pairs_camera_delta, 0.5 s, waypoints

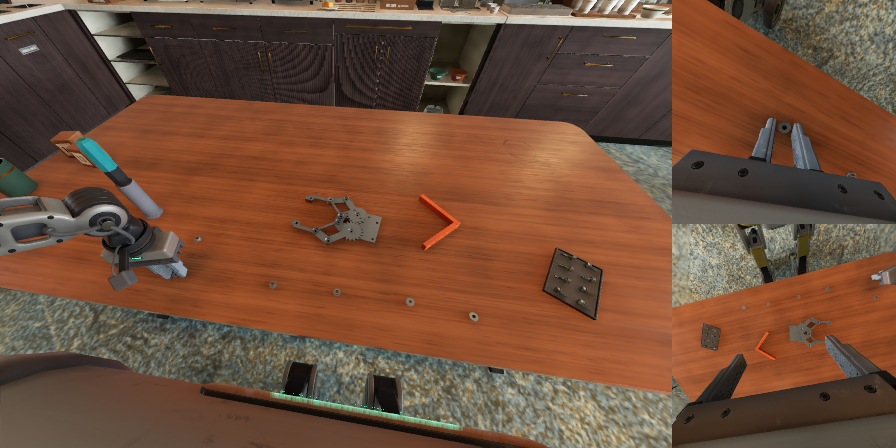R 92 -161 138, -1 62 78, -99 -11 8, 110. L -369 109 510, 0 62 79, -99 9 -8, 23. Base. Head 8 52. Camera 1247, 0 -62 -79

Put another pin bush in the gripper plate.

R: position x=+0 y=+0 z=+0 rotation rx=+0.2 ry=+0.1 rz=-0.1 | L: position x=+0 y=+2 z=+1 | base forward=+0 left=+0 turn_left=+0.0 | head pan=-0.1 tilt=+0.0
